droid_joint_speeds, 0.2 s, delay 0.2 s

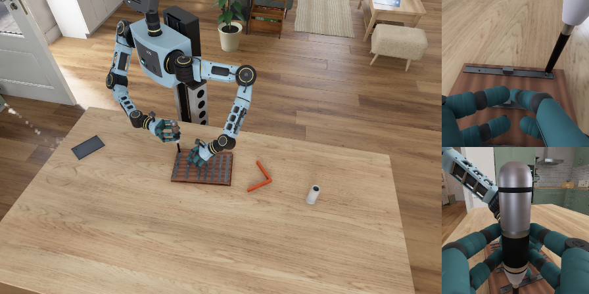R joints 40 -8 -82 76 129 -30 -2, 239 333 177, -34 94 0, 94 34 1, 26, tips 19 -21 130, 19 21 131, -19 21 131, -19 -21 130. L joints 89 133 -133 110 149 -48 -26, 236 416 58, 58 -58 -57, -71 -71 0, 0, tips 1 0 132, 19 -13 105, -19 -13 106, -19 13 106. Torso joints 678. Base. Camera 706 1133 1166, -44 -46 -77, -72 69 -1

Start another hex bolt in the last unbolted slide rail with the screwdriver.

[-0.02, 0.00, 0.02, -0.03, 0.00, -0.03, -0.04, 0.90, 0.000, 0.000, 0.000, 0.000, 0.000, 0.000, 0.000, 0.000, 0.000, 0.000, 0.000, 0.000, 0.00, 0.00, 0.00, 0.00, 0.00, 0.00, 0.00, 1.00, 0.000, 0.000, 0.000, 0.000, 0.000, 0.000, 0.000, 0.000, 0.000, 0.000, 0.000, 0.000, 0.000, 0.000, 0.000, 0.00]
